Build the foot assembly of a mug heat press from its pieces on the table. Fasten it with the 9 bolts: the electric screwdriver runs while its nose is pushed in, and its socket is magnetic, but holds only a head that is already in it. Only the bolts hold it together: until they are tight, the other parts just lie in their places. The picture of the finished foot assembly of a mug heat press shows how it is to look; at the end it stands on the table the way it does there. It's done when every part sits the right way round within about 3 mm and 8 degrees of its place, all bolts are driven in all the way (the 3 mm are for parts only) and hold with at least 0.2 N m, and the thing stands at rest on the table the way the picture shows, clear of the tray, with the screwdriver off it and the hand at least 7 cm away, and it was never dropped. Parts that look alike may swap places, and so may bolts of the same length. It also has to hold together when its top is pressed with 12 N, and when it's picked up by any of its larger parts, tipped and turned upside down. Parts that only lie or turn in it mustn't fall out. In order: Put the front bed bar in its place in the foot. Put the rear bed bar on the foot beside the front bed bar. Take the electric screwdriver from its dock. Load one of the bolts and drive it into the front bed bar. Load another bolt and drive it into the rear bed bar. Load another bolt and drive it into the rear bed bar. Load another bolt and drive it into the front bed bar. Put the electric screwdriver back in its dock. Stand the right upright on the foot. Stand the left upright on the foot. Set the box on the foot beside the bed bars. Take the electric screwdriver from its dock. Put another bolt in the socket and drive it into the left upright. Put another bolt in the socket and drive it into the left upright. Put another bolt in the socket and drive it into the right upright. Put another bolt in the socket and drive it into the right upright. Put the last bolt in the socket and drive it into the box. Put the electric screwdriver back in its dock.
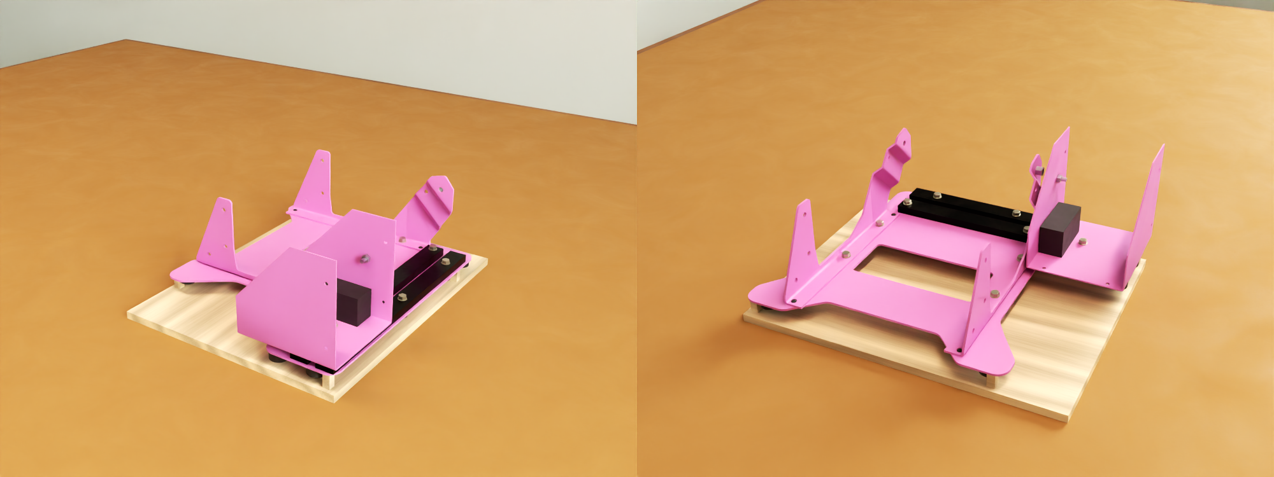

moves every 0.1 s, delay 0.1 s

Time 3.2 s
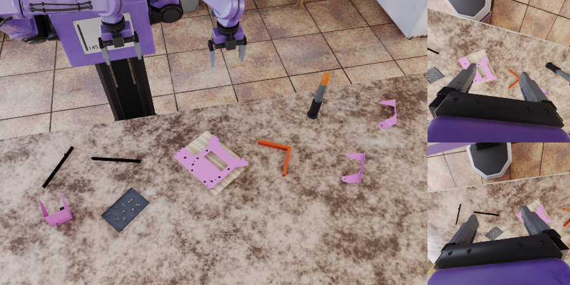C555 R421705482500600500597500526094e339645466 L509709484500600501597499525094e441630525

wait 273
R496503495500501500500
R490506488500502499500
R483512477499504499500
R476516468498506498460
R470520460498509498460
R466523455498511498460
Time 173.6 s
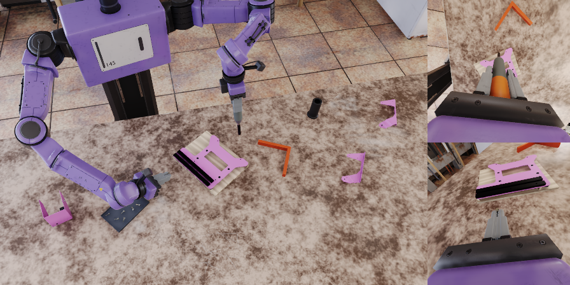C555 R456785414562549561570500429002e355722417 L513725444510599497505497400030e540686520

L437509468503545502500
L436509467503544503500
L435508466502542503500
L435507466502540503500
L435507467502538503500
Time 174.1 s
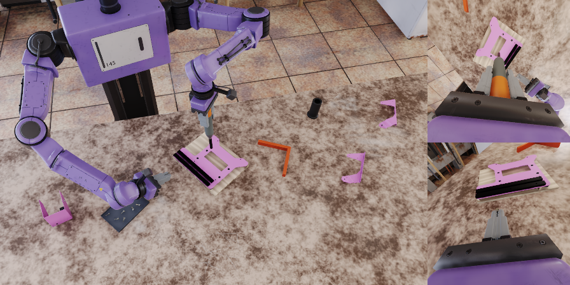C555 R456785414562549561570500429002e355722417 L490728432506600497453500412030e534684504

L436507468502536503500
L439507469501532503500
L443508469501528503500e462505458
L450511473501522502500
L459516478501518502500
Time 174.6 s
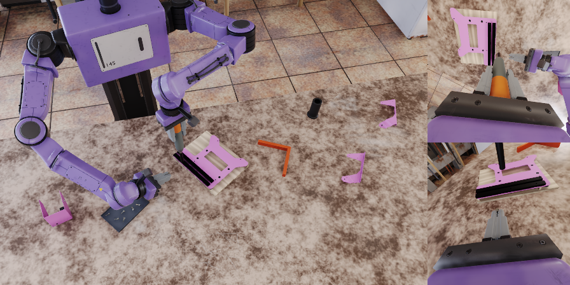C555 R456785414562549561570500429002e355722417 L464732418502600499417501444030e518684482

L471520486500512502500
L483523492
L492519497
hold
L499505500500501500500
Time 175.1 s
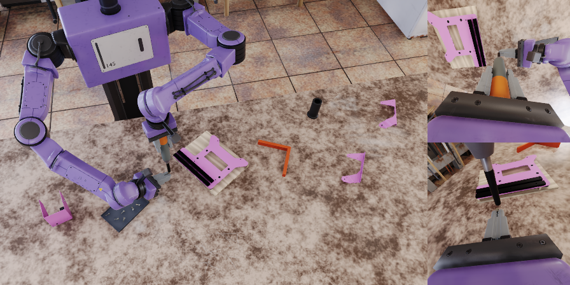C555 R456785414562549561570500429002e355722417 L457740414500600499412500452030e513689478

hold
hold
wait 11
L499499501
L498500502
L498502503
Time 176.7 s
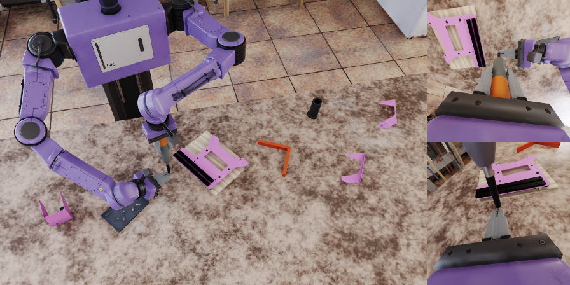C555 R456785414562549561570500429002e355722417 L457740414500600499412500453030e512689477

L497503503
L498503502
L498503501
hold
L499502500
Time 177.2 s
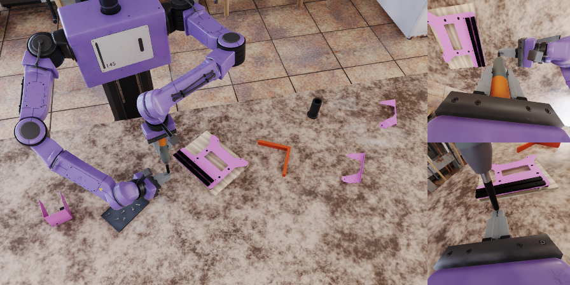C555 R456785414562549561570500429002e355722417 L456742415500600499412500453030e512690477

L499502501
L500502501
L500502501
L500499500
hold
hold
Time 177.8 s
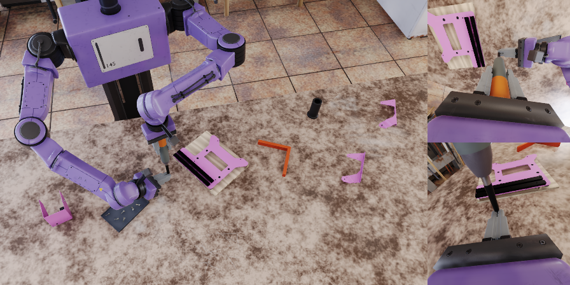C555 R456785414562549561570500429002e355722417 L456743415500600499412500453030e512690477

hold
hold
L500499501
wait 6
L500500500
L501500500
L501501500
hold
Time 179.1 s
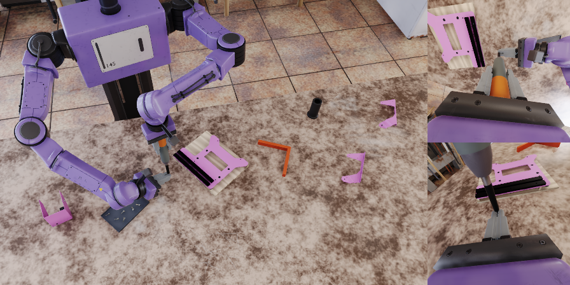C555 R456785414562549561570500429002e355722417 L456742415500600499412500453030e512690477

L501501500
hold
L502500500
hold
L500500500
L499501500500495500500
